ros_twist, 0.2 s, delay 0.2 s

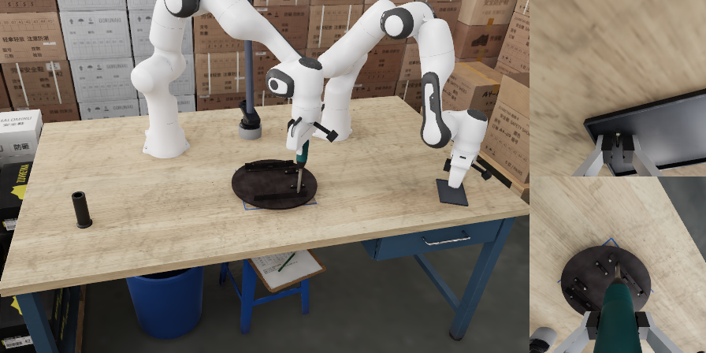R 502 52 218, 1 1 -100, 74 -67 0, 36. L 532 659 16, 0 0 -100, 73 -69 0, 10. Camera 1710 -426 961, -80 23 -56, 26 97 4

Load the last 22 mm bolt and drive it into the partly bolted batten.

right_twist: {linear: {x: -0.002, y: -0.001, z: 0.000}, angular: {x: 0.00, y: 0.00, z: 0.00}}
right_gripper: {position: 0.027}
left_twist: {linear: {x: 0.000, y: 0.000, z: 0.000}, angular: {x: 0.00, y: 0.00, z: 0.00}}
left_gripper: {position: 0.000}
